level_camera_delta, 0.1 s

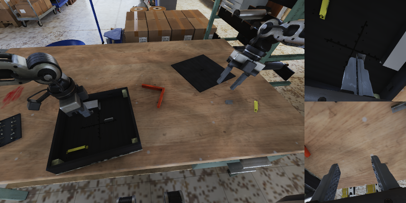R 312 362 401, -36 92 -17, 92 31 -26, 54. L -249 396 277, 7 100 6, -44 -2 90, 0. Base. Head -5 50. Camera 1273, 0 77 64, 100 0 0

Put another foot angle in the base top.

R551503513512492480500 L479524498494516508499 E500499
